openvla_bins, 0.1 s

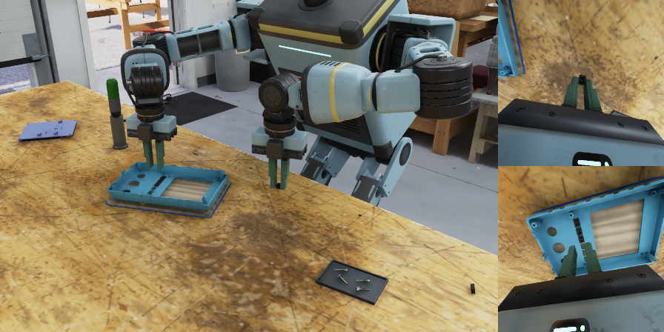R -234 -8 1217, 0 90 43, 97 11 -23, 17. L 66 37 1084, 1 90 43, 94 14 -30, 12. Base. Camera 597, -1 -90 -44

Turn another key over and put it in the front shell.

128 128 128 128 128 128 40 128 128 128 128 128 128 0 130 122 128
